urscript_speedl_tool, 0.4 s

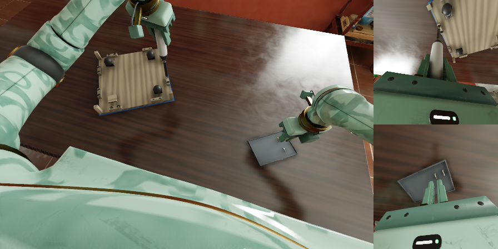R 335 514 198, 0 100 1, 99 0 11, 8. L -78 339 465, 14 95 28, -89 0 45, 30. Base. Camera 1321, 0 90 44, 100 0 0

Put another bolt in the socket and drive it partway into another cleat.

speedl(in_tool([0.009, 0.003, 0.055, 0.00, -0.01, -0.15]), a=5) # right
rq_move(234) # right
speedl(in_tool([0.000, 0.000, 0.000, 0.00, 0.00, 0.00]), a=5) # left
rq_move(255) # left
set_base([0.000, 0.000, 0.000])
